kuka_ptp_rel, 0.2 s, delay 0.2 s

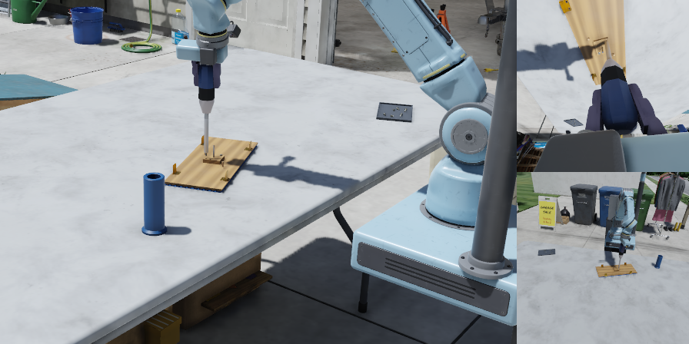R joints -12 36 -3 84 -29 69 -116, 633 69 200, 7 -17 -98, 93 38 0, 33. Torso joints 459. Base. Camera -467 1405 680, 55 -75 -37, -80 -60 4

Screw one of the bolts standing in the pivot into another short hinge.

PTP_REL {A1 0.25, A2 -1.07, A3 0.02, A4 -1.37, A5 -0.76, A6 2.88, A7 -1.69}
GRIP(0.0)
